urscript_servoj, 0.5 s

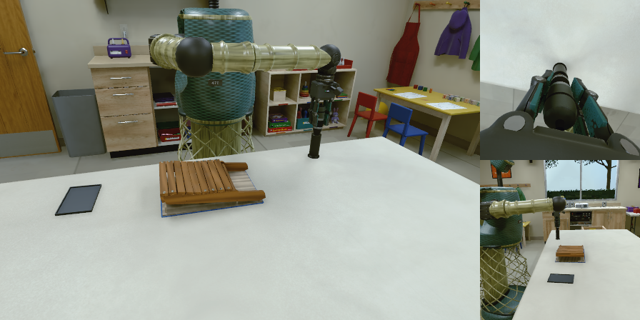R joints 94 -15 89 99 93 88 -77, 409 399 158, 0 0 -100, 18 -98 0, 35. Torso joints 584. Base. Camera 1463 4 517, -89 8 -45, 8 100 2
servoj([1.6392, -0.2535, 1.5600, 1.7236, 1.6311, 1.5383, -1.3483])
rq_move(175)
set_torso([0.584])
set_base([0.000, 0.000, 0.0000])

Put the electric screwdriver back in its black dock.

servoj([1.6366, -0.2550, 1.5543, 1.7232, 1.6266, 1.5346, -1.3473])
rq_move(117)
set_base([0.000, 0.000, 0.0001])
